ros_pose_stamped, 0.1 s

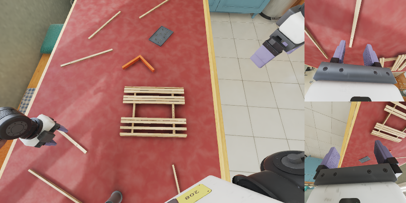R 289 -427 360, 0 0 -100, 0 100 0, 94. L 436 286 105, -12 -7 -99, 50 -86 0, 50. Base. Head -26 69. Camera 210 -25 641, 32 -16 -93, -44 -90 0
right_pose: {position: {x: 0.2893, y: -0.4266, z: 0.3604}, orientation: {x: 0.000, y: -1.000, z: -0.001, w: 0.000}}
right_gripper: {position: 0.0940}
left_pose: {position: {x: 0.4360, y: 0.2858, z: 0.1049}, orientation: {x: 0.963, y: 0.260, z: -0.067, w: 0.020}}
left_gripper: {position: 0.0497}
base: {forward: 0.0000, left: 0.0000, turn_left: 0.000}
head: {pan: -0.459, tilt: 1.200}

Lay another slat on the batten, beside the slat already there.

right_pose: {position: {x: 0.2893, y: -0.4268, z: 0.3605}, orientation: {x: 0.000, y: -1.000, z: 0.000, w: 0.001}}
left_pose: {position: {x: 0.4368, y: 0.3010, z: 0.1040}, orientation: {x: 0.965, y: 0.252, z: -0.067, w: 0.019}}
base: {forward: -0.0001, left: -0.0001, turn_left: 0.000}
